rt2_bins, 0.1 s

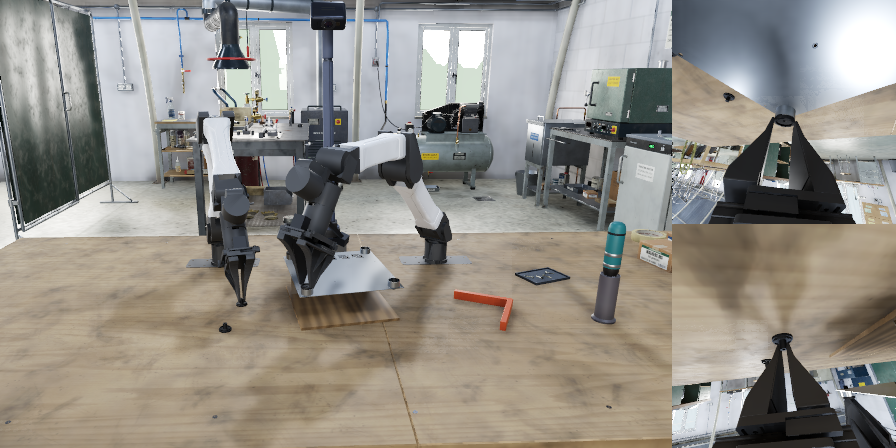R 343 -213 19, 59 19 -78, -30 95 0, 8. L 468 -58 106, 38 -35 -86, 67 74 -1, 26. Camera 1451 -45 502, -96 4 -27, 4 100 0

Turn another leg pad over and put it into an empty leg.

0 128 128 128 128 128 128 235 128 128 128 128 127 128 174
